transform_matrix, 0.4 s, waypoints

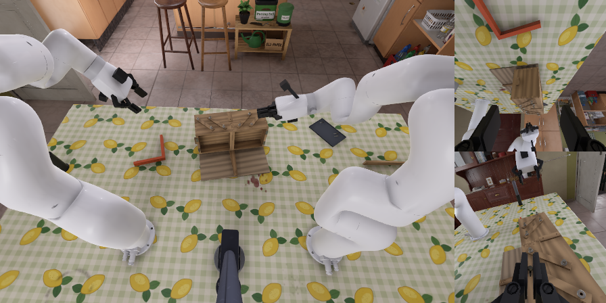R 472 -111 222, -6 97 -24, 97 0 -23, 6. L 479 353 256, 0 -57 -82, 100 0 0, 75. Camera -89 3 796, 55 2 -83, 4 -100 0
right matrix: 0.225 0.973 -0.055 0.472 0.249 -0.003 0.968 -0.111 0.942 -0.231 -0.243 0.222; gripper: 0.006
left matrix: 0.001 1.000 0.001 0.479 0.821 0.000 -0.571 0.353 -0.571 0.002 -0.821 0.256; gripper: 0.075

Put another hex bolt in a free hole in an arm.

right matrix: -0.009 0.999 -0.053 0.467 0.175 0.053 0.983 -0.091 0.985 0.000 -0.175 0.198; gripper: 0.000
left matrix: 0.010 1.000 -0.001 0.479 0.820 -0.009 -0.572 0.353 -0.572 0.005 -0.820 0.256
